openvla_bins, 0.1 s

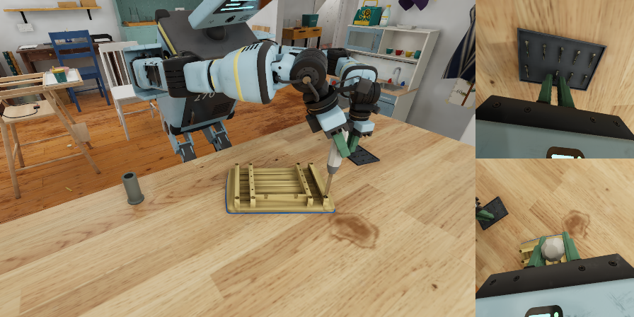R 249 -26 597, 51 73 46, -3 55 -84, 30. L 418 -40 925, 2 83 55, 26 53 -81, 12. Base. Camera 506, -1 -84 -55

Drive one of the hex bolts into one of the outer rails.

128 129 128 128 128 128 0 128 128 128 128 128 128 28 128 128 128
